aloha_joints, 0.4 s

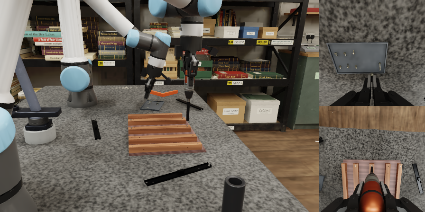R joints 31 20 87 107 90 28, 523 17 206, 0 -1 -100, 5 -100 1, 34. L joints -5 -1 133 118 96 159, 390 340 69, -26 8 -96, -28 -96 0, 2. Camera 337 -841 379, 9 95 -30, 100 -9 1
[-0.088, -0.016, 2.322, 2.053, 1.678, 2.780, 0.02, 0.544, 0.356, 1.515, 1.871, 1.571, 0.497, 0.40]

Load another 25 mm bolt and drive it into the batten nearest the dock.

[-0.092, -0.014, 2.318, 2.047, 1.669, 2.765, 0.00, 0.546, 0.354, 1.510, 1.865, 1.571, 0.499, 0.29]
